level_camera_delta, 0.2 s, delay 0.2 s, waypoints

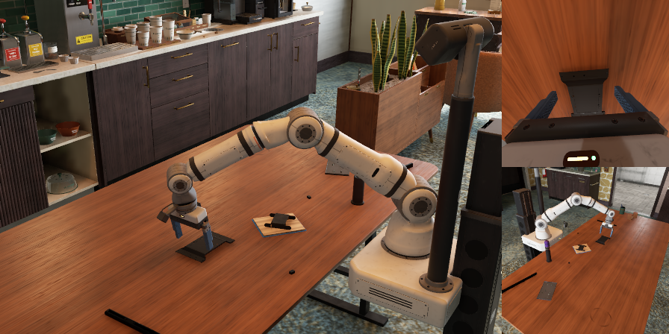R -173 876 1522, 12 98 17, -81 0 59, 110. Base. Camera 930, 0 39 92, 100 0 0

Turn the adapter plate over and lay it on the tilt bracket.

R522477532501500499494
